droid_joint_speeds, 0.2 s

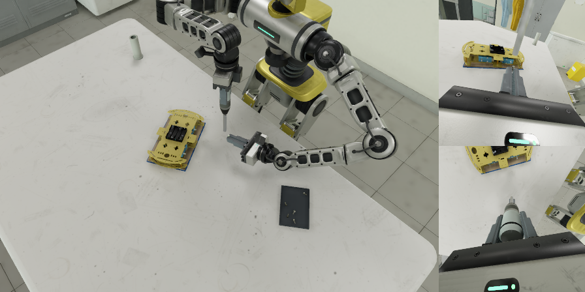R joints 104 1 -79 89 -76 101 -32, 354 77 1053, 1 0 -100, -84 -55 -1, 35. L joints 39 68 -83 114 6 27 -138, 347 99 851, 27 -95 -14, -96 -28 2, 3. Torso joints 375. Base. Camera 858 651 1822, -38 -46 -80, -76 65 -1

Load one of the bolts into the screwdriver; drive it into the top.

[0.00, 0.00, 0.00, -0.01, 0.00, 0.00, -0.01, 0.78, -0.15, -0.21, 0.13, -0.14, 0.08, 0.17, -0.20, 0.95, 0.000, 0.000, 0.000, 0.00]
